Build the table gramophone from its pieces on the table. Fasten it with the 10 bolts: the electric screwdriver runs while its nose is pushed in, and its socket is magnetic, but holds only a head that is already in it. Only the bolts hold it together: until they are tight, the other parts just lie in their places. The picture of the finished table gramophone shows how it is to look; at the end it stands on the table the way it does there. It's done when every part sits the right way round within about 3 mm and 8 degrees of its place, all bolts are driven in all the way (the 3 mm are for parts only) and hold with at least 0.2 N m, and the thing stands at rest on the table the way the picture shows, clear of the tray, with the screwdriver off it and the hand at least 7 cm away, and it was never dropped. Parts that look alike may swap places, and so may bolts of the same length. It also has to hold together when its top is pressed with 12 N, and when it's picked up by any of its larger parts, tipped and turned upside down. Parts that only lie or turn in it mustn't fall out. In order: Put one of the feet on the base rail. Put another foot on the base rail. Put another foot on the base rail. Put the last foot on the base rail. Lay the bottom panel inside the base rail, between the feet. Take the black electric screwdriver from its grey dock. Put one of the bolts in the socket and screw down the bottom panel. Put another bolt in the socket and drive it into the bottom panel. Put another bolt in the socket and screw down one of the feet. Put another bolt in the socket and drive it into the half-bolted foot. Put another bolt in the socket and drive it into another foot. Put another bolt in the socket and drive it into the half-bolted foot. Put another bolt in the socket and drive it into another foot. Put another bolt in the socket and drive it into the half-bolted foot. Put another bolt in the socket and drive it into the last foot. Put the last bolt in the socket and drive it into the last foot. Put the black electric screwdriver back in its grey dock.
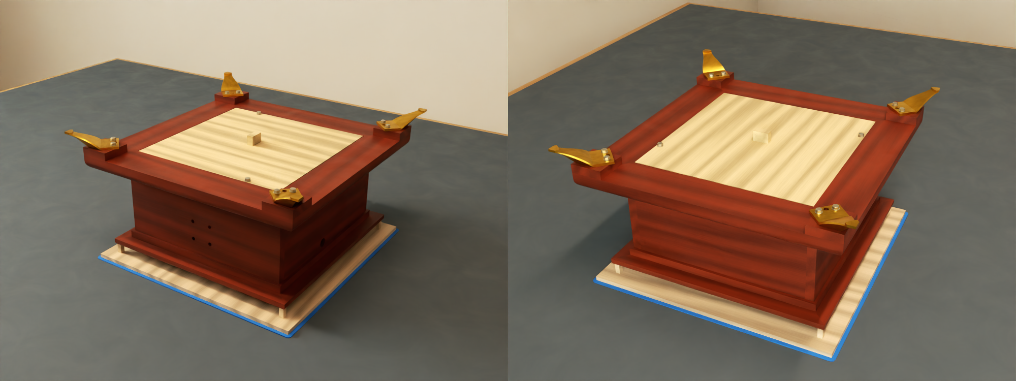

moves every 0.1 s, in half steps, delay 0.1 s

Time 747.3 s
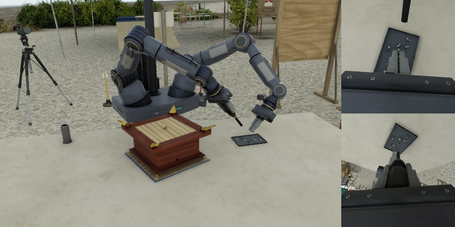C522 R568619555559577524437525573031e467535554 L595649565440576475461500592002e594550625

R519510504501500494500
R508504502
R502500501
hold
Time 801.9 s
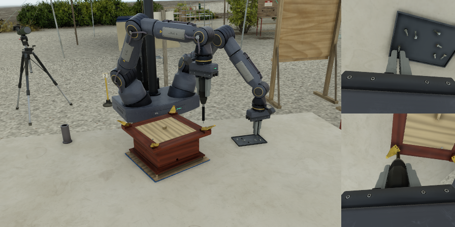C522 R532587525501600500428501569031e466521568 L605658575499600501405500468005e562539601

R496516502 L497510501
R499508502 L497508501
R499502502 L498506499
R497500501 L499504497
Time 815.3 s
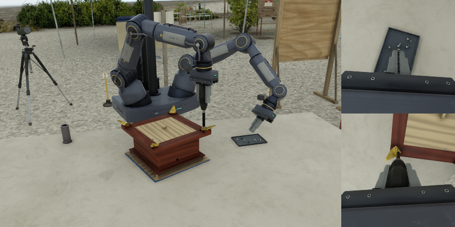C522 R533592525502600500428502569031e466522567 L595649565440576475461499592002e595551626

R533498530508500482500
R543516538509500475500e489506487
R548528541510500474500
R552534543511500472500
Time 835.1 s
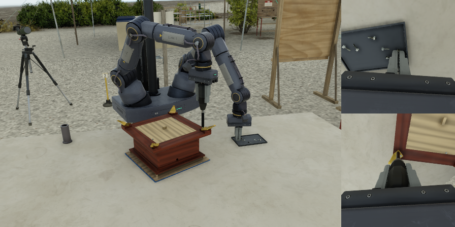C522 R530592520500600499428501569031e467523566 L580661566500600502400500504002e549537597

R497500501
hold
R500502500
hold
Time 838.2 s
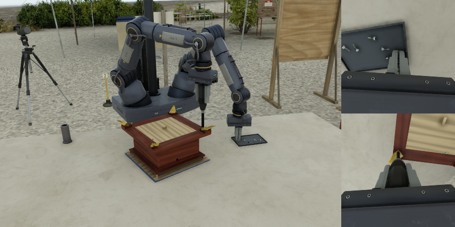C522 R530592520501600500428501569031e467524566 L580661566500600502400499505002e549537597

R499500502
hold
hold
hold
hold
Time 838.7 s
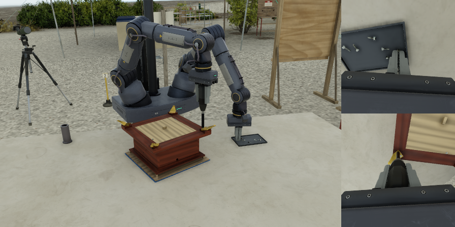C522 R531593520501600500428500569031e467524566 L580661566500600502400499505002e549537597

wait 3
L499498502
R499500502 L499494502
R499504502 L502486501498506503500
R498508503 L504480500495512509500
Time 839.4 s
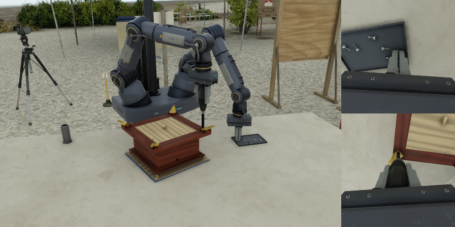C522 R531593520500600500428500569031e467524565 L580659566499600502400499506002e550536598

R496508502 L512478500492524514500
R497510501 L516480500489536519500
R497510501 L521482500482544524500
R498510499 L521486500478546527500
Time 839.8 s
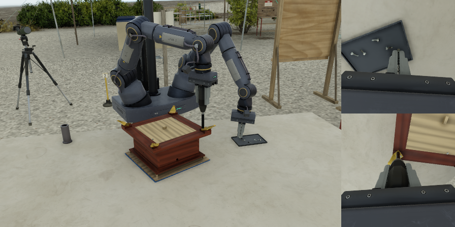C522 R531594521501600500428501569031e467524565 L583656566485599495406487530002e563534606

L524486502476550526500
L523488499475550525500
R497508501 L525486500471548523500
L525486500467546522500
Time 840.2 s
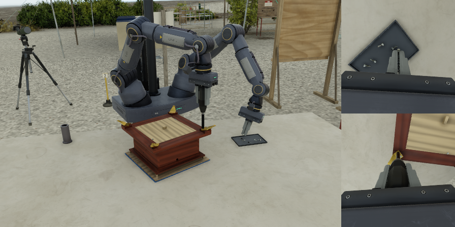C522 R531595521501600500428500569031e467524565 L589653565464592486426481565002e580539616

L524484502465546521500
L524486502464544519500
L519486499466536515500
L514488499470530513500
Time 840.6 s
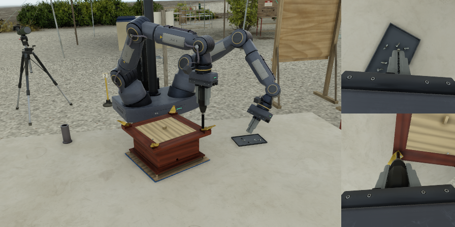C522 R531595521500600500428500569031e467524565 L594650565446581477452492587002e592547624

R496508500 L510492499479520509500
L504496500490512506500
L500498500496506502500
R497508501
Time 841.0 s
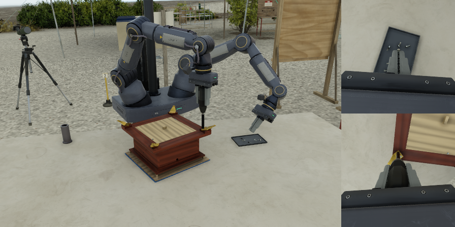C522 R531595521501600500428500569031e467524565 L596649565440576475462499592002e595552626

L497498501
R497508501
hold
hold
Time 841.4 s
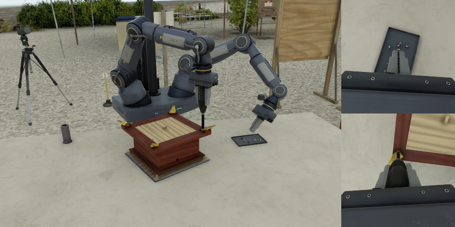C522 R531595521500600500428500569031e468524565 L596649565440576475462499592002e595552626

hold
R495508502
hold
hold
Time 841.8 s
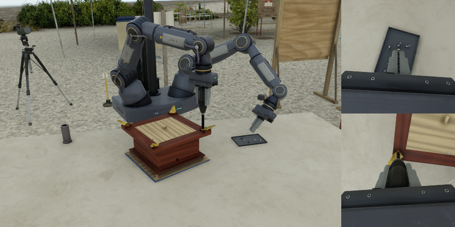C522 R531595521501600499428501569031e467524565 L596649565440576475462499592002e595552626

hold
hold
hold
hold
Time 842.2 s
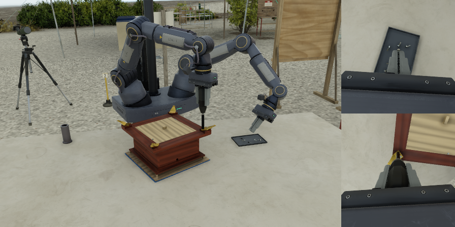C522 R531595521501600500428501569031e467524565 L596649565440576475462499592002e595552626

hold
R497508501
hold
hold
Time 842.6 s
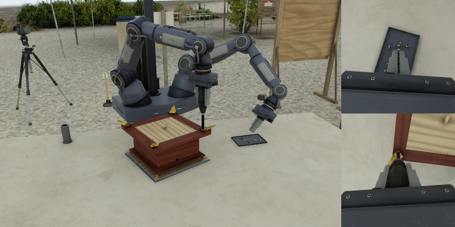C522 R531595521501600500428501569031e467524565 L596649565440576475462499592002e595552626

hold
hold
R497508501
hold
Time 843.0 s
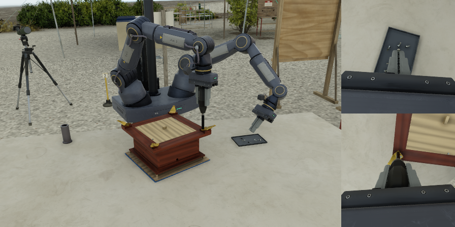C522 R531595521500600500428501569031e467524565 L596649565440576475462499592002e595552626

R496508500
R496508500
hold
hold
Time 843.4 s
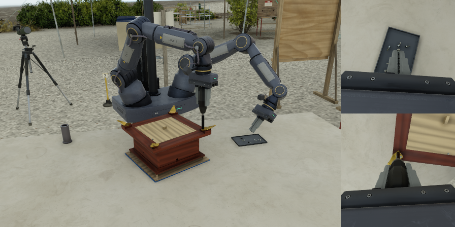C522 R531595521501600500428501569031e467524565 L596649565440576475462499592002e595552626

hold
hold
hold
hold
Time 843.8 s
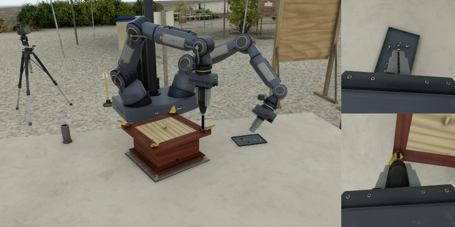C522 R531595521500600500428501569031e467524565 L596649565440576475462499592002e595552626

hold
R496508500
hold
hold
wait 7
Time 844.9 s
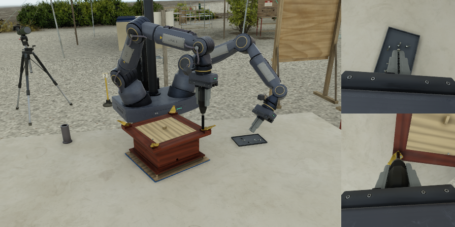C522 R531596521501600500428501569031e467524565 L596649565440576475462499592002e595552626

hold
hold
hold
hold
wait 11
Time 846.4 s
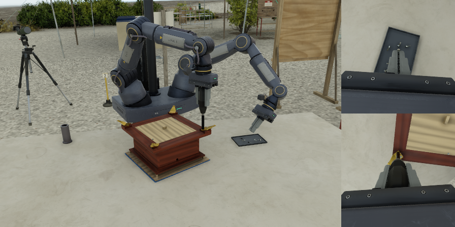C522 R531596521501600500428501569031e467524565 L596649565440576475462499592002e595552626

hold
hold
hold
hold
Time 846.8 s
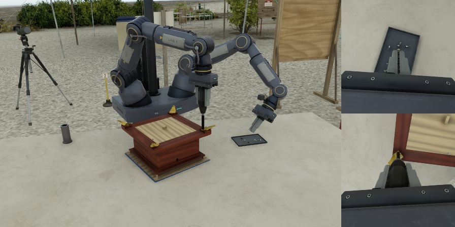C522 R531596521501600500428501569031e467524565 L596649565440576475462499592002e595552626

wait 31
R497508501
R497506501
R497502501
R497492501
R496478500
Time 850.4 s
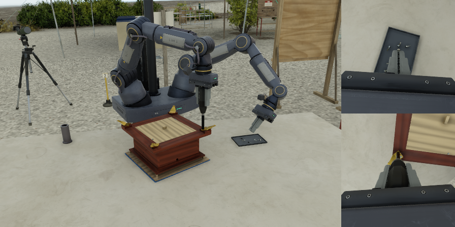C522 R531595521500600500428500569031e468524565 L596649565440576476462499592002e595552626

R496462502499500497500
R499446506501500494500
R509450517504500489500
R523462524506500485500
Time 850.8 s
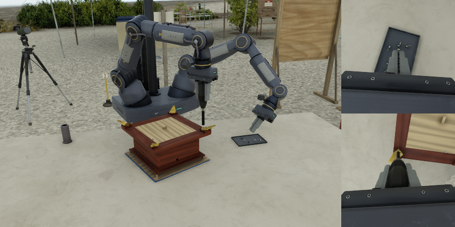C522 R531587521503600500428502569031e466522567 L596649565440576476462499592002e595551627

R538474535508500482500
R549488544509500480500e494500494
R555496549508500477500
R556502550508500477500
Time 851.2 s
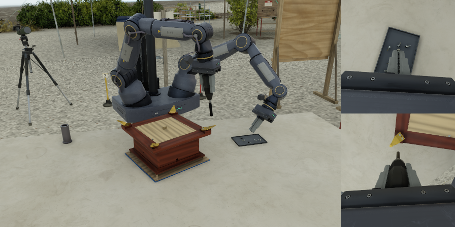C522 R540583529517598506429508570031e464521567 L596649565440576476462499592002e595551626

R558504551508500477500
R556506550510500478500
R551514547510500478500
R548526545508500477500
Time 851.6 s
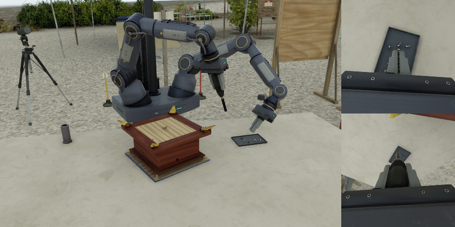C522 R553585539532594513430514570031e465521567 L596649565440576475462499592002e595551626

R544544541508500477500
R538564535510500478500
R532580532510500478500
R528586527508500477500
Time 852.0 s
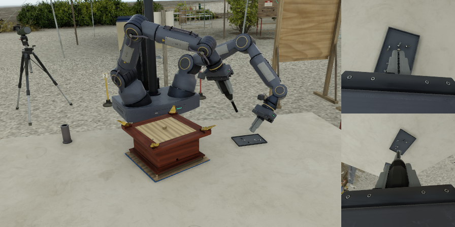C522 R563597548547586519433521572031e465525563 L596649565440576475462499592002e595551626

R526586526509500480500
R526580524508500482500
R523568520506500485500
R517546514503500490500
